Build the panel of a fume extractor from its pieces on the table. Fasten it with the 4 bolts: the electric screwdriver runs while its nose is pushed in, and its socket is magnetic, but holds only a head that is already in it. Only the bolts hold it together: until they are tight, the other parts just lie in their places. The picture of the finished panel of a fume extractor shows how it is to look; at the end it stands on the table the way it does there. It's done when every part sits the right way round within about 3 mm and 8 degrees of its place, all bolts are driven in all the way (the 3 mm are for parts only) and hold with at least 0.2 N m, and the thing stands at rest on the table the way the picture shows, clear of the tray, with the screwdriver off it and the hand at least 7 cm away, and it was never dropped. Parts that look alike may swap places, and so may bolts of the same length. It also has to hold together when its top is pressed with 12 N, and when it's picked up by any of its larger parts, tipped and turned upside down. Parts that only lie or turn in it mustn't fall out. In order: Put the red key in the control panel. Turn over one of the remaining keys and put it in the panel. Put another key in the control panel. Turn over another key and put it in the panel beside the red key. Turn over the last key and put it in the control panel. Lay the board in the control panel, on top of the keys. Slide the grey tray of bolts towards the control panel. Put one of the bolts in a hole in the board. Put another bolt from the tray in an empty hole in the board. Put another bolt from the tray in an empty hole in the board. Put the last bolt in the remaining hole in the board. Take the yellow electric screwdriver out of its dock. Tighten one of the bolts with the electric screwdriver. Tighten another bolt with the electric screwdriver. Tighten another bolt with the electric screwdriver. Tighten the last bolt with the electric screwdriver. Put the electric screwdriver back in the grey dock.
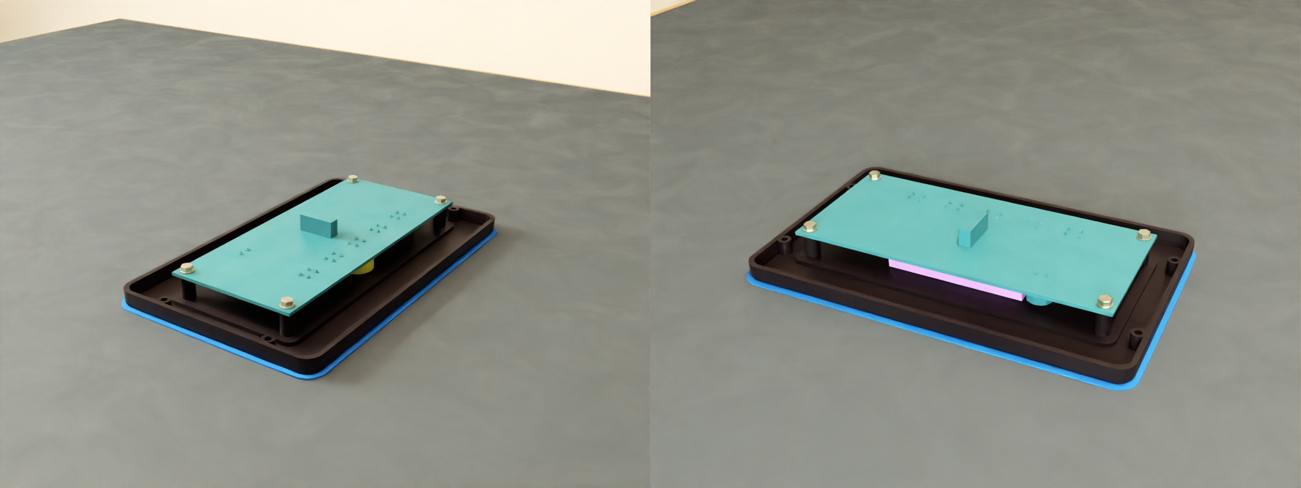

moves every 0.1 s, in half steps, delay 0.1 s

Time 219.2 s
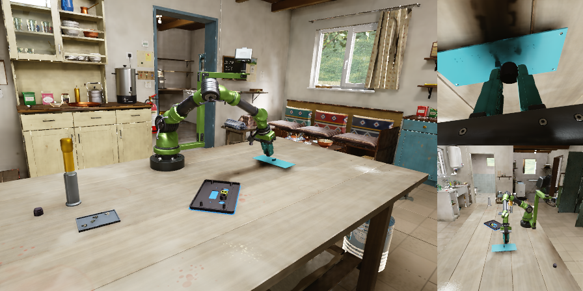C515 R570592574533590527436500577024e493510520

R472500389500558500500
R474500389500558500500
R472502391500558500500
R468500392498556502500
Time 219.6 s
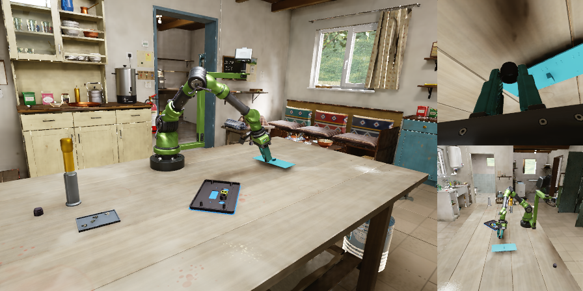C515 R564592550541590511475500597024e481499518

R467496394498556502500
R463496397500556500500
R456500401500558500500e471474518
R452500403500558500500
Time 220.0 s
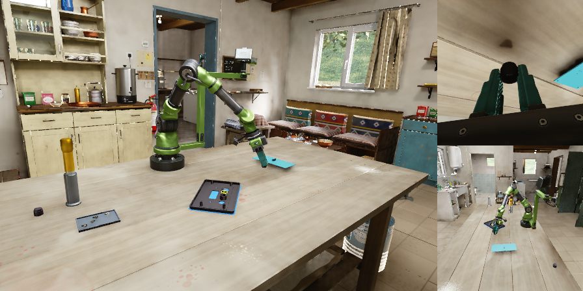C515 R556591528542590493516500599024e473492522

R450498404498556500500
R449498406500556500500
R447498407500558500500
R443500409500558502500
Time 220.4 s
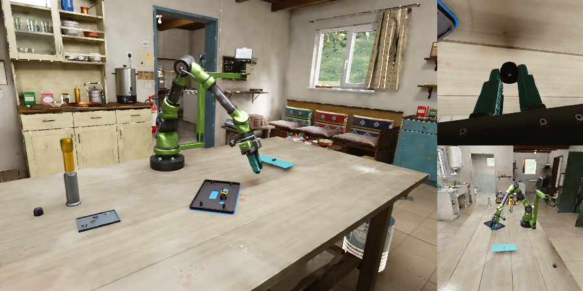C515 R545591507536590477556499583024e468487526

R440500414498556502500e490496502
R440498414498556500500
R440498414500558500500
R439498416500558500500
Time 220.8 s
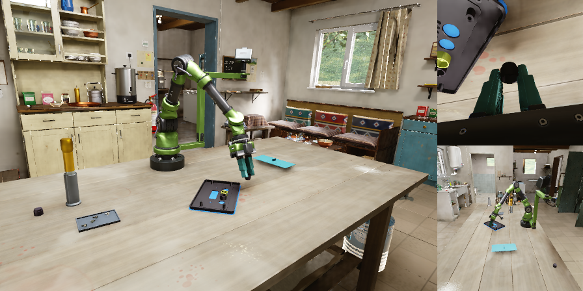C515 R533591489522591464585500552024e465486527

R435502419500556500500
R434502425498556500500
R433502432498554500500
R442506442500548500500
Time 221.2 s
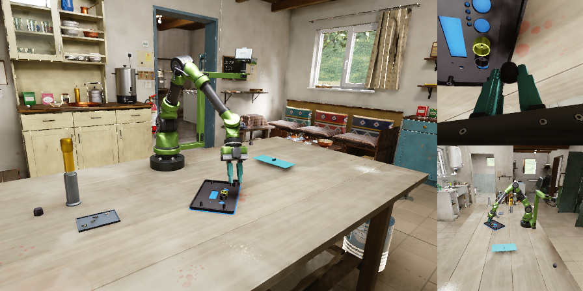C515 R519591472506590458599500513024e465487525

R450514453500540500500e501514475
R465520468500530502500
R480524480500518500500
R490522490498510500500
